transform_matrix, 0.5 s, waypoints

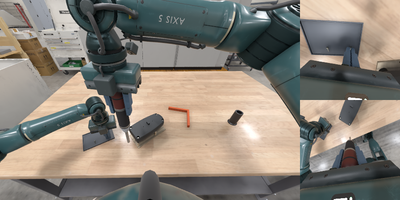R 330 78 1071, 1 0 -100, -17 -99 0, 34. L 441 216 775, 0 0 -100, 30 -95 0, 2. Base. Head 0 39. Camera 115 0 1276, 78 0 -63, 0 -100 0
right matrix: 0.985 -0.172 0.010 0.330 -0.172 -0.985 -0.003 0.078 0.011 0.001 -1.000 1.071; gripper: 0.034
left matrix: 0.953 0.304 -0.001 0.441 0.304 -0.953 0.001 0.216 0.000 -0.001 -1.000 0.775; gripper: 0.002
base: 0.000 0.000 0.000
head: 0.000 0.679

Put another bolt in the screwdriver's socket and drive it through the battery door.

right matrix: 0.985 -0.172 0.011 0.330 -0.171 -0.985 -0.003 0.078 0.011 0.001 -1.000 1.073; gripper: 0.000
left matrix: 0.972 0.225 0.063 0.445 0.225 -0.974 0.002 0.224 0.062 0.012 -0.998 0.789; gripper: 0.005
head: -0.012 0.677
